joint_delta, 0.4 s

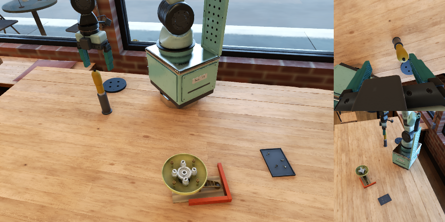R joints 15 12 7 134 1 33 -47, 327 -71 260, 3 3 -100, 62 -78 -1, 90. Camera 496 680 667, -39 -63 -67, -83 55 -4

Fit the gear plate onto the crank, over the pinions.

R647496452518533489311500
